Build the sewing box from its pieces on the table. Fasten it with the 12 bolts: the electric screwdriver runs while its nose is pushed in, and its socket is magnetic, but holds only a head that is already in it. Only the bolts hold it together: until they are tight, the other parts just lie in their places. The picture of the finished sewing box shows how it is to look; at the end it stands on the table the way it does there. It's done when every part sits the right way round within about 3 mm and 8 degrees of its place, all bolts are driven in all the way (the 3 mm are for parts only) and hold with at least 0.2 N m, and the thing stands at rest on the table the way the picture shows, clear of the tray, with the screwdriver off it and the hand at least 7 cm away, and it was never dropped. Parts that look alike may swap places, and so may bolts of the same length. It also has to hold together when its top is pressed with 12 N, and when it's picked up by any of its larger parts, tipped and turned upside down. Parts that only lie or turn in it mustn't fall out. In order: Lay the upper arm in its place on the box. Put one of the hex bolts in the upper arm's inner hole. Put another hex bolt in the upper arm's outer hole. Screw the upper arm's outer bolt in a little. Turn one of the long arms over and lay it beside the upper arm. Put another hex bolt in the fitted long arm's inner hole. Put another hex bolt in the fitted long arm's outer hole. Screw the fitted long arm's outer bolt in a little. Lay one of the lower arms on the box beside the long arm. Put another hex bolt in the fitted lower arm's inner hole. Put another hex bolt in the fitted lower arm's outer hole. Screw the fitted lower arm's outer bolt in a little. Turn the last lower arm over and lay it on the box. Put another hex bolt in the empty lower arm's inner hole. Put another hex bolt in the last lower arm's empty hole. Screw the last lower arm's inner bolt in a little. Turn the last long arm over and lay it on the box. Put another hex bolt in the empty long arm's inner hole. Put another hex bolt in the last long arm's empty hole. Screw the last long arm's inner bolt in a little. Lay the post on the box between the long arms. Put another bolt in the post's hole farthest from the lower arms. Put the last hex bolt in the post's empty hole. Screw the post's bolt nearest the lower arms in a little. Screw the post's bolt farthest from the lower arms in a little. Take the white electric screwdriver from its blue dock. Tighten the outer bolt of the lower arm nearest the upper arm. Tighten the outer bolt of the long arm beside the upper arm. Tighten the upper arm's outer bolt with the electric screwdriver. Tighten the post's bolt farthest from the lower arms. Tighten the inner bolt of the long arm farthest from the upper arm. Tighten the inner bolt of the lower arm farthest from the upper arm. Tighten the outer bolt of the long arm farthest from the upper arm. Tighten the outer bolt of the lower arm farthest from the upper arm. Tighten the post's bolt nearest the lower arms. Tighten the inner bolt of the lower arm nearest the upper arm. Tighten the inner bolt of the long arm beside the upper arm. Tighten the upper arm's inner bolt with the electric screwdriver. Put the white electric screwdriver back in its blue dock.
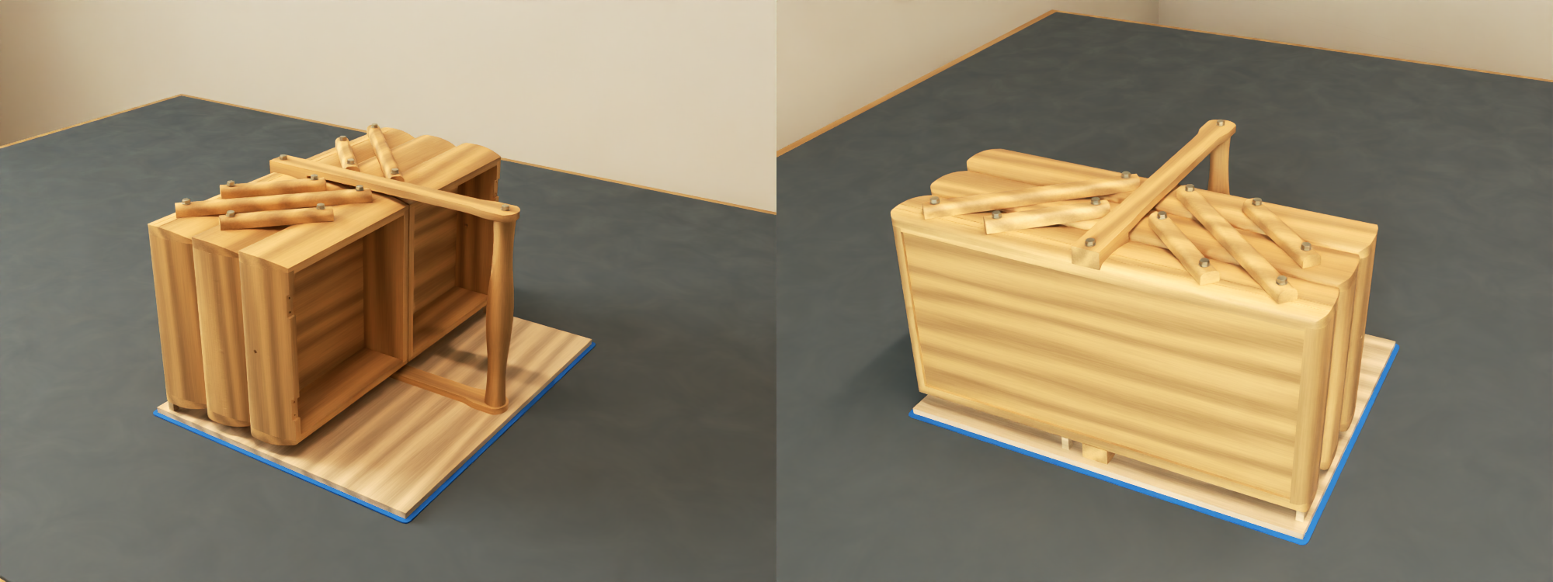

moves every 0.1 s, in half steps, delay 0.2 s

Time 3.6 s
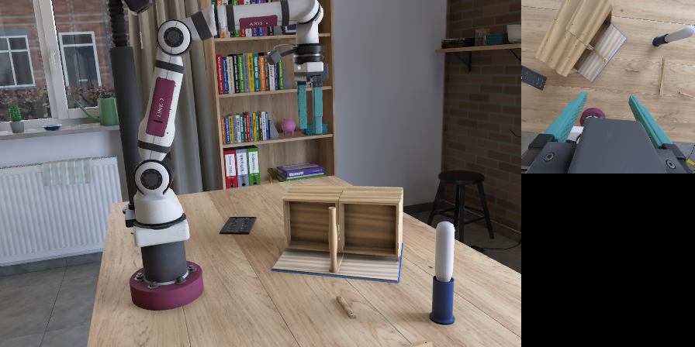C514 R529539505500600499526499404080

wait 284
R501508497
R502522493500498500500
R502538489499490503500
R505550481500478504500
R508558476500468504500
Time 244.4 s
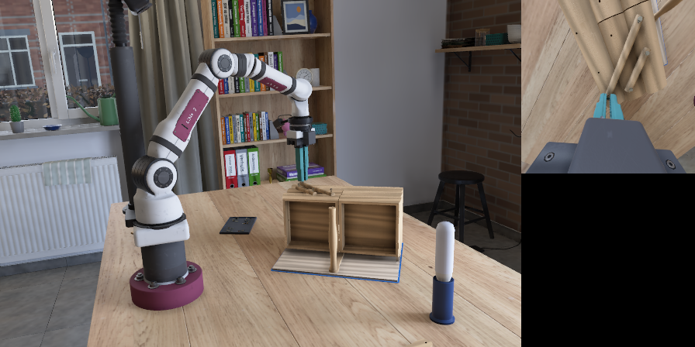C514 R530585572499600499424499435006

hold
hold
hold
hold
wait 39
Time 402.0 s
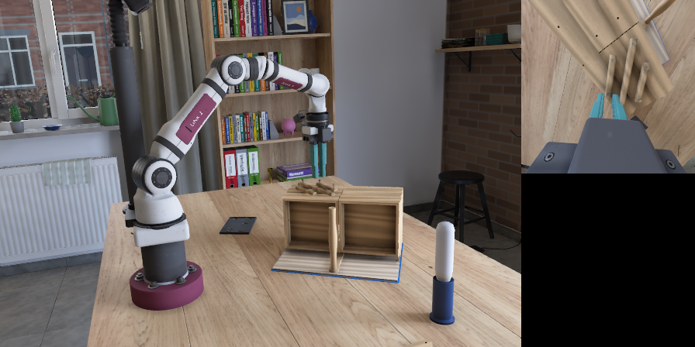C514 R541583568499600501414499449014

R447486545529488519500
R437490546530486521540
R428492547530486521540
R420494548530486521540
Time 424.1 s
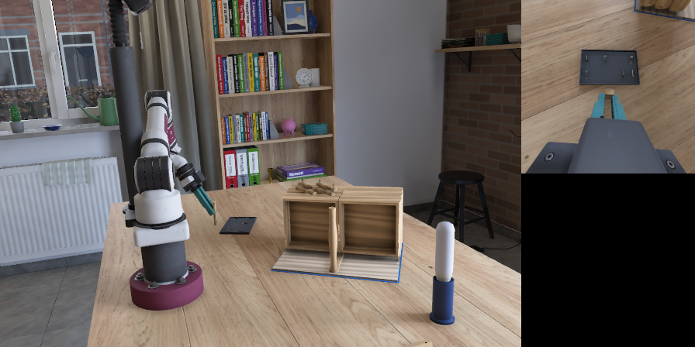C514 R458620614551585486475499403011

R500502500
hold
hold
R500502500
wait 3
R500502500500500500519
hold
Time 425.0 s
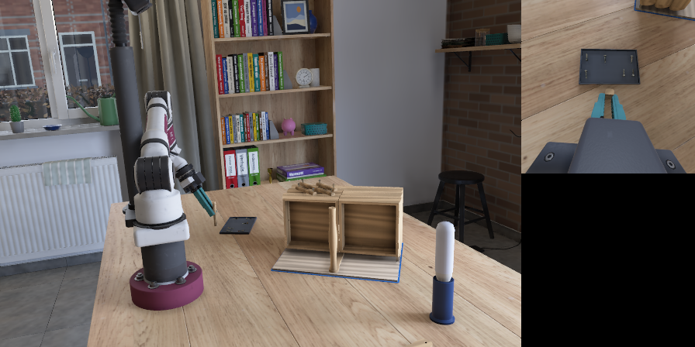C514 R458621614551585486475499403011

hold
hold
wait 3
R500500500503500507500
R500500500505500517500
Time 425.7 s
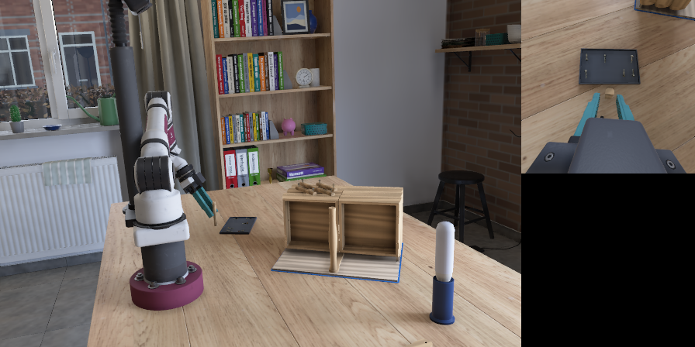C514 R458621614551585486475499403030

R500498500505500524500
R499498503506500528500
R500502500507500529500
R500502500507500529500
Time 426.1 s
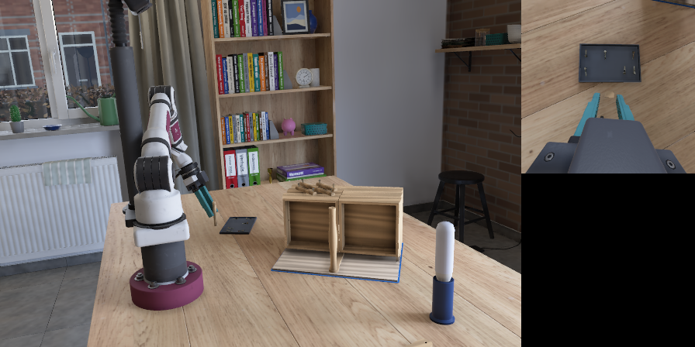C514 R458621614540591488475499403030

R500500500509500529500
R502500499507500529500
R502500499508500531500
R502502499509502533500
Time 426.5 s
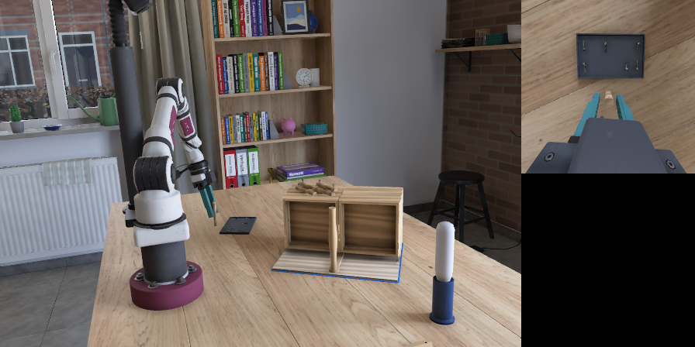C514 R458621614519598494475499403030

R502502499509500533500
R500500500509500533500
R500500500509500533500
R501500502509500533500
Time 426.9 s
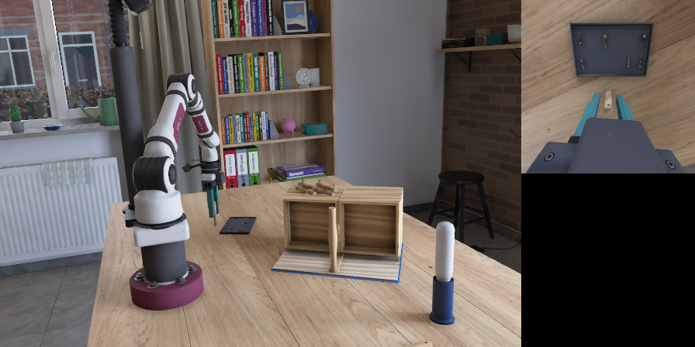C514 R458622614496600500475499403030

R501500502509500533500
R500500500509500533500
R502502499511500532500
R502502499511500532500
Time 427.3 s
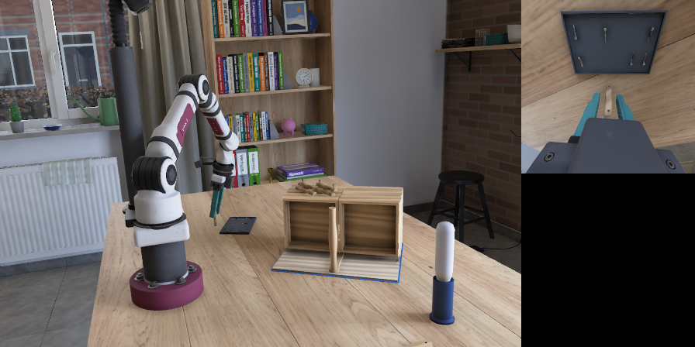C514 R458622614472596506475499403030

R500500500509500533500
R500500500509500535500
R502502499509500535500
R502502499509500533500
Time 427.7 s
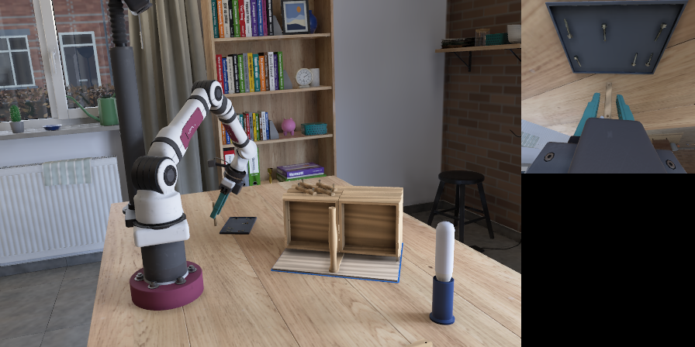C514 R458622614450586513475500403030

R500500500509500533500
R499500498511500532500
R499502498510500531500
R500502500508500531500
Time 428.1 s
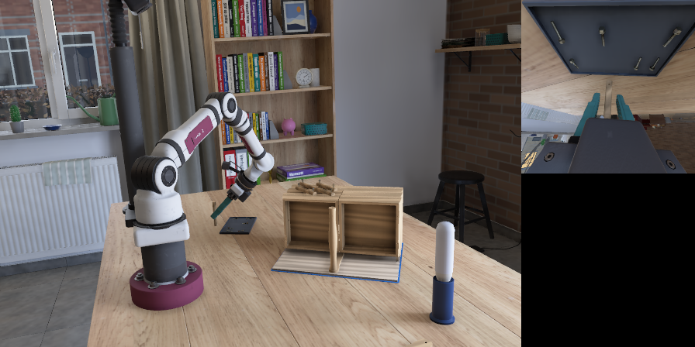C514 R458622614430569518475500403030

R501502502508500531500
R501502502509500529500
R502500499509502529500
R500500500507502529500
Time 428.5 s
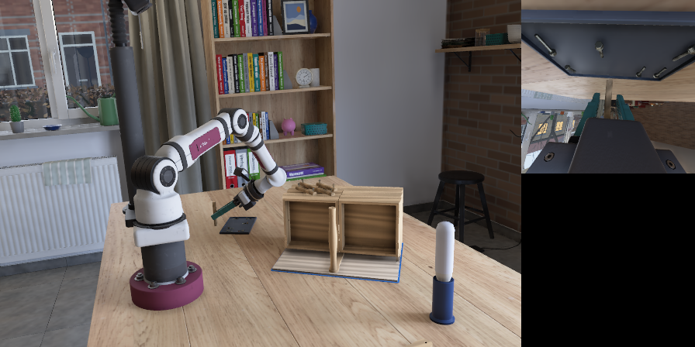C514 R458622614418553521475501403030

R501502502506500528500
R501502502508500525500
R501500502505500519500
hold
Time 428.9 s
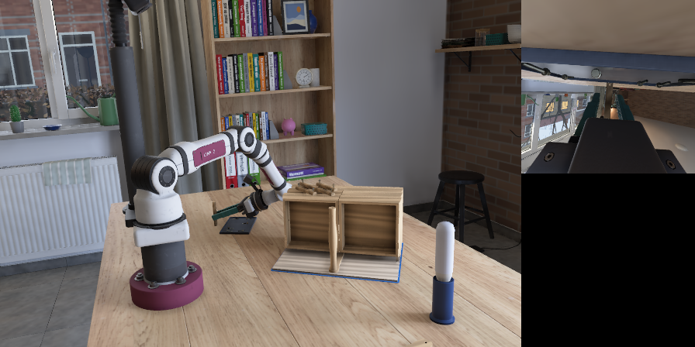C514 R459623614408532524475501403030

hold
R500500500
hold
hold
hold
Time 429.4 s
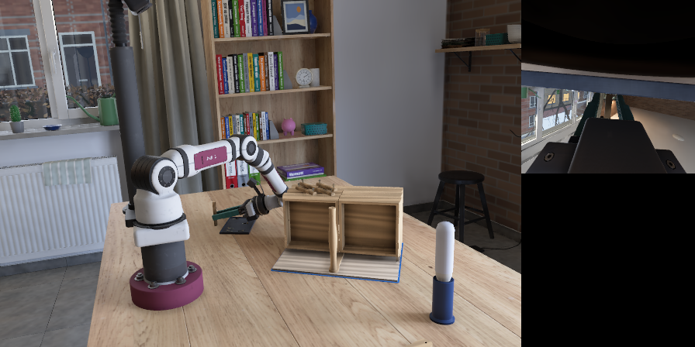C514 R459623614406526524475501403030

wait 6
R501500497
R500498496500500500470
R500498496
hold
hold
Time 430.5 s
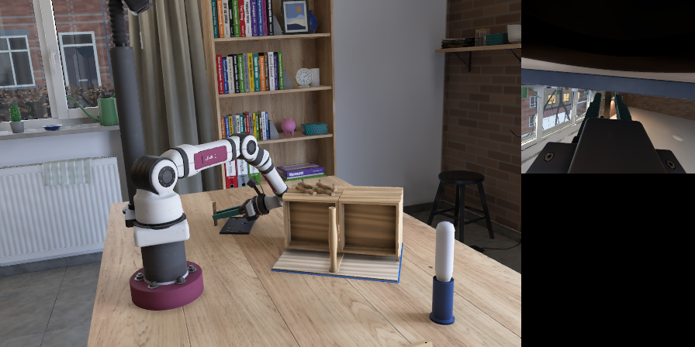C514 R459622614407526525475501403018

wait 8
R500498500
R500478500
R502454499503500497500
R506430498508494488500
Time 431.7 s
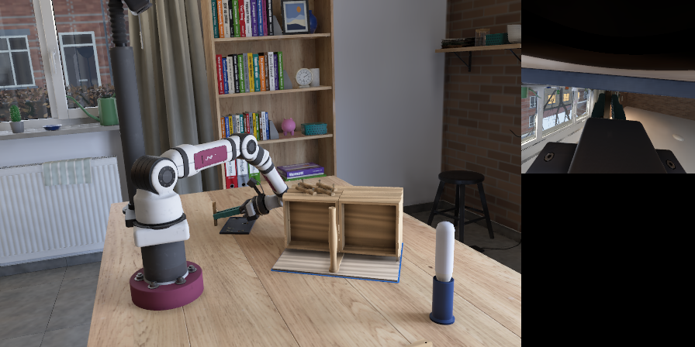C514 R459622614407526525475501403011

R509416496513488478500
R521420494517488472500
R535428491518490469500
R548436486517492467500
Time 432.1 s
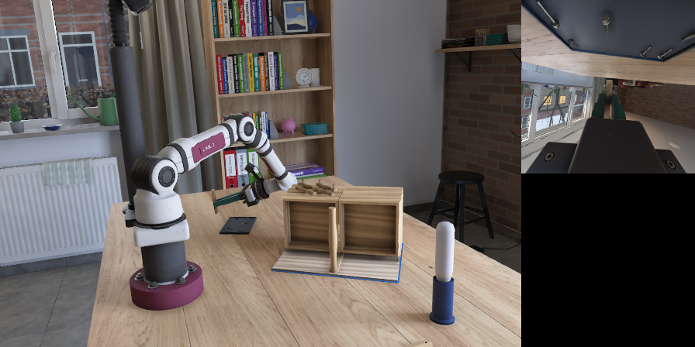C514 R460609613409533524478508403011

R557444482515492466500
R565452479514494464500
R570458477514496464500
R577462476514498464500
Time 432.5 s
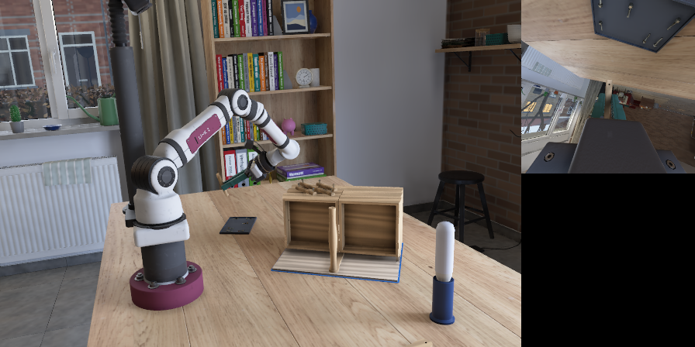C514 R469596610417551524487524404011

R583466476511498463500
R588470472511498461500
R593474468508500460500
R597478462506500461500
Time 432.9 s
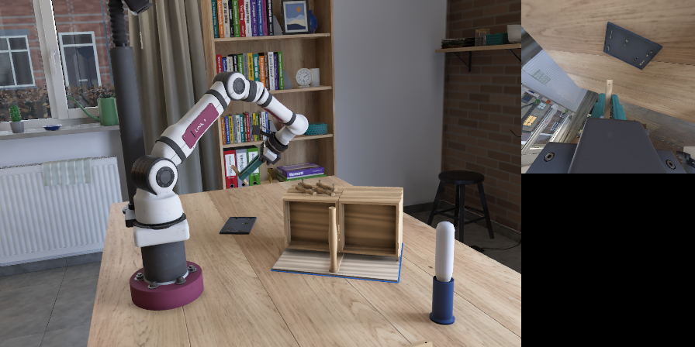C514 R483588606430566528495535406011

R600480454504500460500
R603482451502500461500
R603482451500500461500
R600484452498500462500
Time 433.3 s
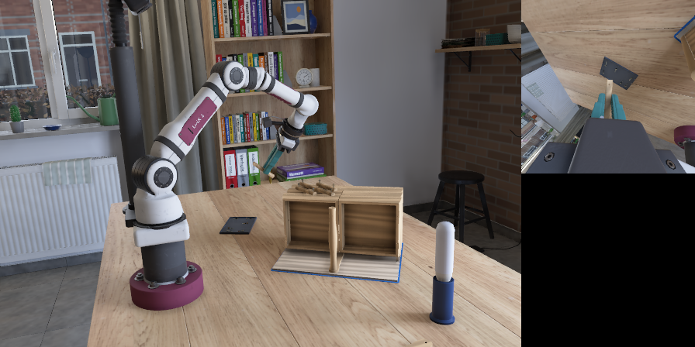C514 R505582598453582533507540409011

R597488451496500463500
R597492445495500465500
R594494439493500466500
R591496436491498467500
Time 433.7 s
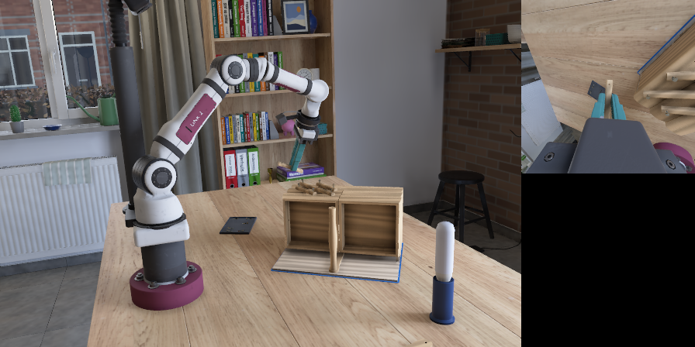C514 R526579587476592532518537409011

R591496436489498468500
R589498435488498468500
R586502434486496469500
R584504430484494470500
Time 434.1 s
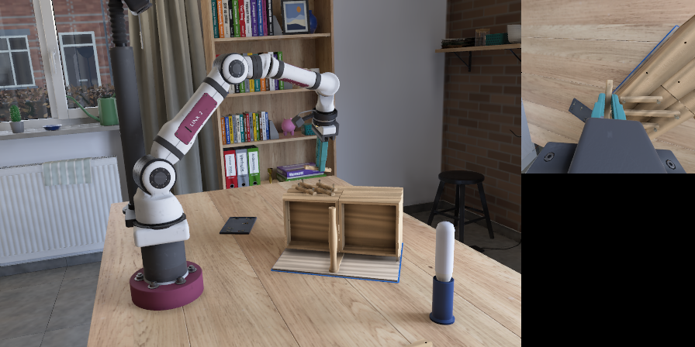C514 R545578574497596527526527407011

R578508431483494472500
R567514440482492477500
R553520454482490481500
R531524471486492486500
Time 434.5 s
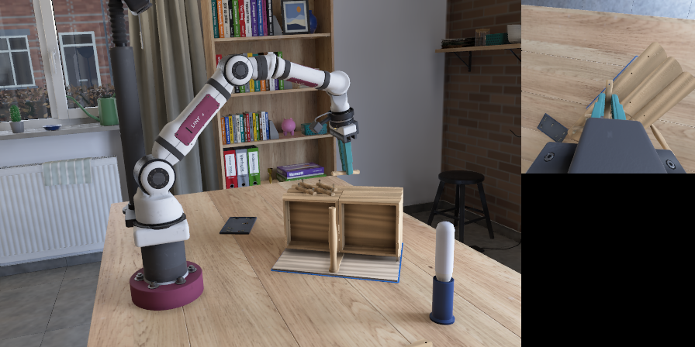C514 R562579560515597518534512407011

R514524486493494492500
R505516496
hold
hold
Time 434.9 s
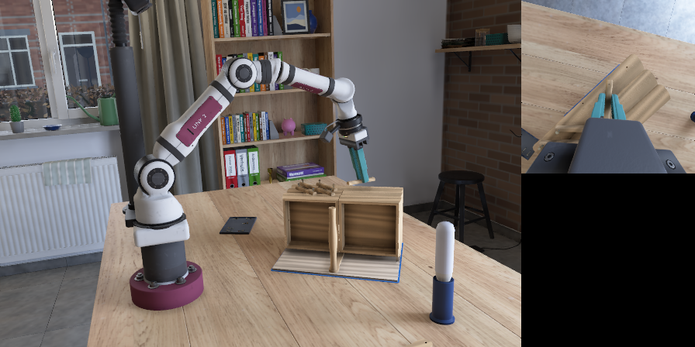C514 R569583553524597510539500408011

R500500500
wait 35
R500502500
R502508499
R504514500
R503512501
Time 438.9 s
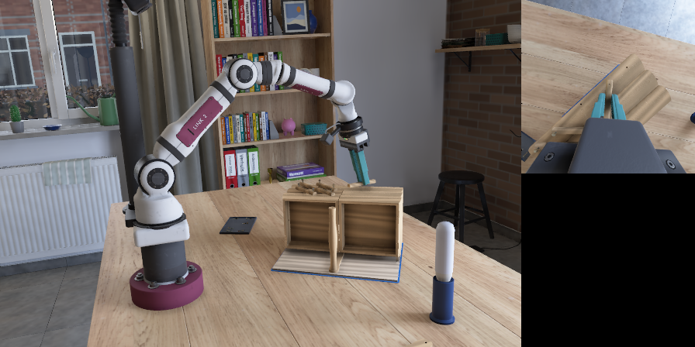C514 R569585553524597510540499408011

R503508501
R500506500
R500506500
R500504500
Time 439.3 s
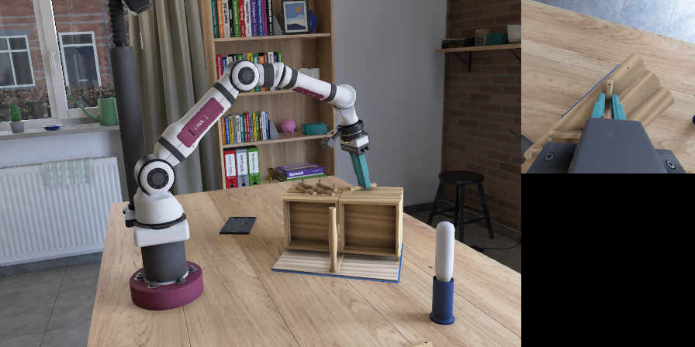C514 R570587553524597510540499408011

R502504499498500501515
R502502499498500501509
R500502500500500500500
hold
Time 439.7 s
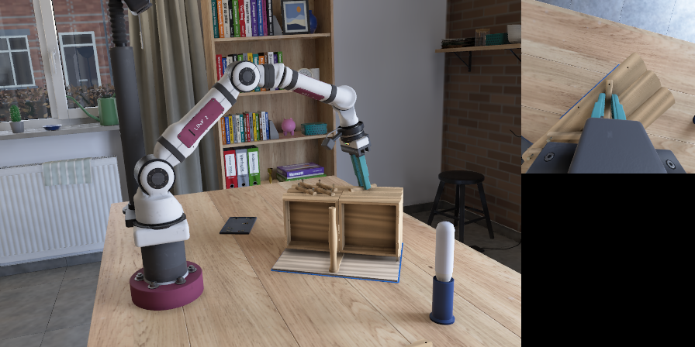C514 R570588553524597509540499408011

hold
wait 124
R500498500
R498492501
R495482504500502500500
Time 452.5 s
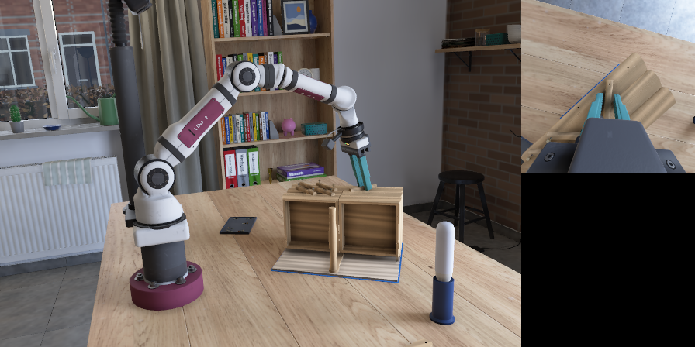C514 R570588553524597510540499408020

R491470510502504499500
R473466530504506499500
R451472551504508500500
R436482566503508503500
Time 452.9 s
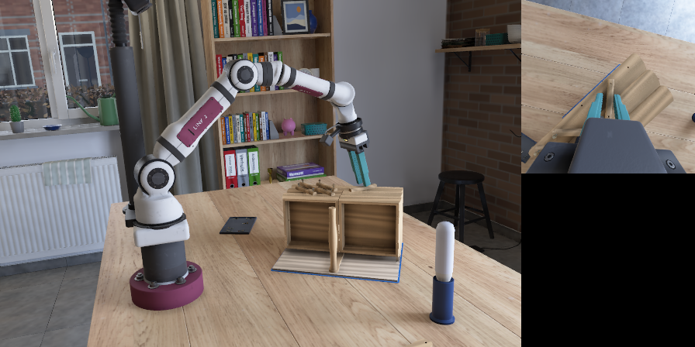C514 R569585554524597509539499408020

R426492570504506505508
R422498569504504505500
R423498567502504506500
R421500567502502506500
